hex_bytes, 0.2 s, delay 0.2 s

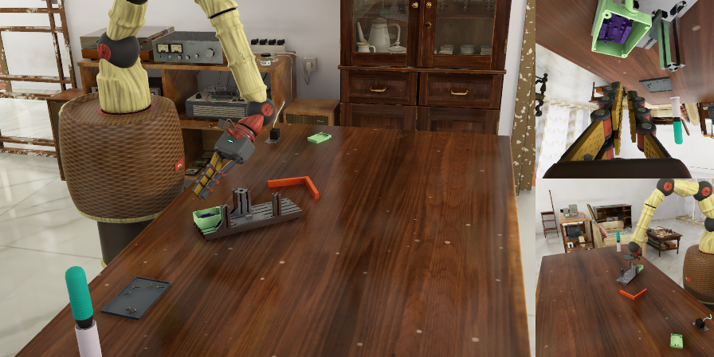R -199 685 1543, -57 58 -58, 73 4 -68, 6. Base. Camera 809, -2 39 92, 100 4 0

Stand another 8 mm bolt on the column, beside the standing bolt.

8EA72160283867A857F3A800800800
